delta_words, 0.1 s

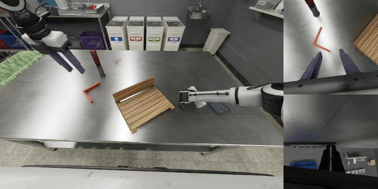R 452 510 398, 85 41 33, -30 -15 94, 6. L -316 275 377, 5 98 20, 98 -1 -20, 56. Base. Head 2 51. Camera 530, 0 78 63, 100 0 0

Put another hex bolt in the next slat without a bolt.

R left 4 up 7 near 1 tipnear 1 tipleft 1 close 6 L right 0 B500500500 E500500
